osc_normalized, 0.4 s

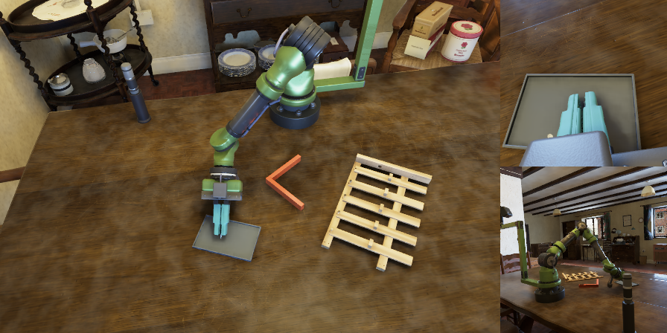R 430 -280 781, 79 -17 -59, -21 -98 0, 6. Camera 884 -242 1508, -66 6 -74, 14 99 -4

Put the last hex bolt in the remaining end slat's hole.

[-0.043, 0.087, 0.157, 0.015, 0.049, -0.055, 1.00]
